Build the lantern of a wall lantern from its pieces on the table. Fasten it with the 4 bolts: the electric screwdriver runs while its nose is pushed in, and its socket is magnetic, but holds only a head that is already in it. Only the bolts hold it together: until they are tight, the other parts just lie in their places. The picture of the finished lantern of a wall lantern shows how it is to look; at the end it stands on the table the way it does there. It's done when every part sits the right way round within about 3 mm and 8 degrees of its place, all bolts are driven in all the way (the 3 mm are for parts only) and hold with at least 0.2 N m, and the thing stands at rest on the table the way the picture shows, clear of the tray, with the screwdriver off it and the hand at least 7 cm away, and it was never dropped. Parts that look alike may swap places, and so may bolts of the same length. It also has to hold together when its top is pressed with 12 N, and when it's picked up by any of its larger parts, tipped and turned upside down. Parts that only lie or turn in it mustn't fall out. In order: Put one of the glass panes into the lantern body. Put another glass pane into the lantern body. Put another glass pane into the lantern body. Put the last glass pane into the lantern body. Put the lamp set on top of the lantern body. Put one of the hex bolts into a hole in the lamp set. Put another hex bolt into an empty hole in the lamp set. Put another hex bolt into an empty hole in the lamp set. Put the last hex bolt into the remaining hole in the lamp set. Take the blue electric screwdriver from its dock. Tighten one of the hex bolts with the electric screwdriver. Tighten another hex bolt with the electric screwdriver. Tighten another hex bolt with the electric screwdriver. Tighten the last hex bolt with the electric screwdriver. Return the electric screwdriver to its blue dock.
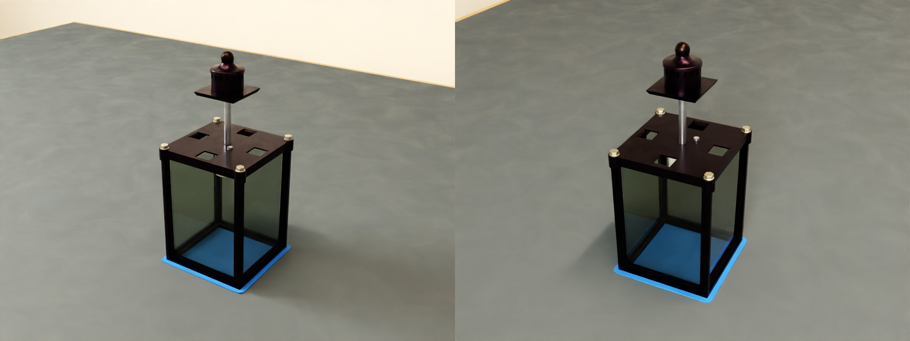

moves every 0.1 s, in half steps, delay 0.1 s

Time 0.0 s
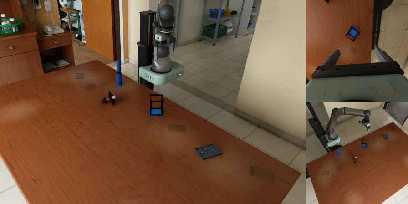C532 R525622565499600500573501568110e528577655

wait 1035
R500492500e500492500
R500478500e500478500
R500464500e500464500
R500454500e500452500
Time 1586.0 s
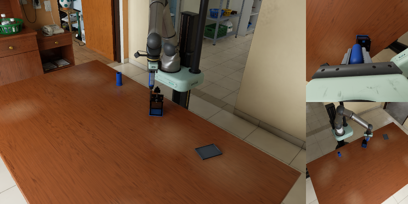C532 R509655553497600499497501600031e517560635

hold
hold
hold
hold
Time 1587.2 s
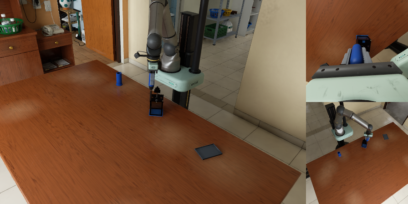C532 R509655553497600499496501600031e517560635

hold
R498510500
hold
R500508500
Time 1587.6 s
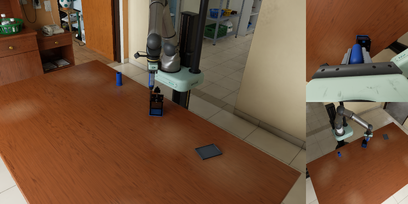C532 R509655553498600499497501600031e517560635

hold
hold
R500510502
hold
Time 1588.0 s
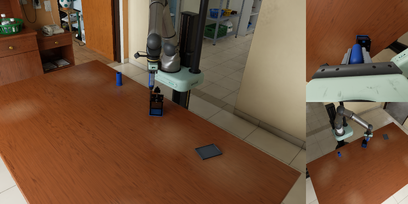C532 R509655553497600499497501600031e517560635

hold
hold
hold
R500508500
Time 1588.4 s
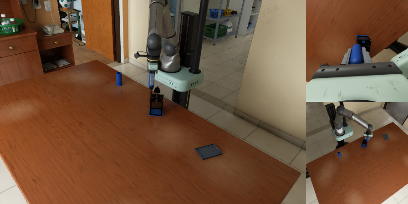C532 R509655553497600499497501600031e517560635

R500510500
hold
hold
hold
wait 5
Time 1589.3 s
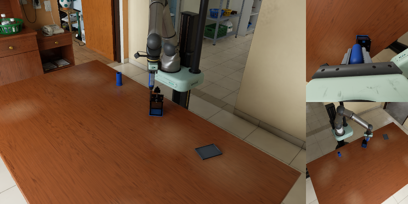C532 R509655553497600499497501600031e517560635

hold
hold
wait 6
R500506500
R500502500
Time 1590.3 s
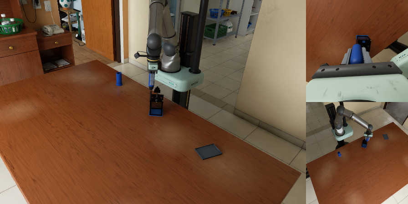C532 R509655553497600499497501600031e517560635

R500500502
hold
hold
hold
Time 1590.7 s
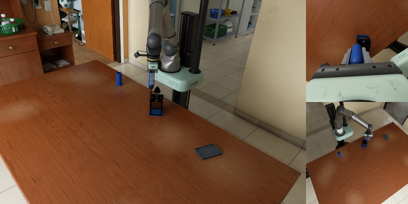C532 R509655553498600499497501600031e517560635

hold
hold
hold
hold
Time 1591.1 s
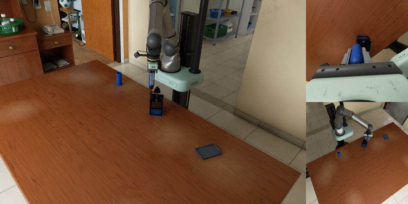C532 R509655553498600499497501600031e517560635

R500506500
R500508500
R500510500
hold
hold
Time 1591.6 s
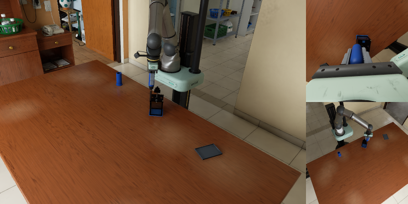C532 R509655553497600499496501600031e517560635

R500508500
R500510500
hold
hold
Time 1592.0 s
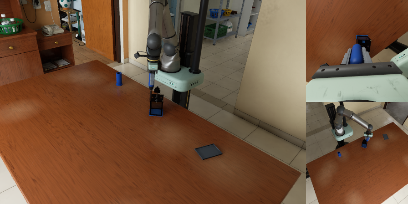C532 R509655553497600499497501600031e517560635

hold
hold
hold
R500510500
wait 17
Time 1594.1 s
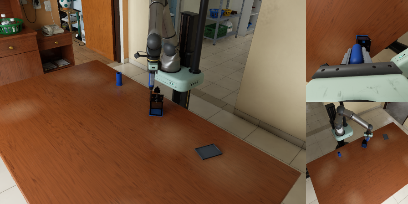C532 R509655553497600499497501600031e517560635

hold
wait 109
R499508504498500500500
R499508514487500501500
R501508525477500501500
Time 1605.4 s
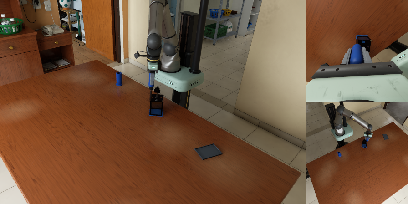C532 R509655555497600492496508600031e518559638

R502508529471500502500
R502508531471500502500
R504508531469500502500
R504508531469502502500
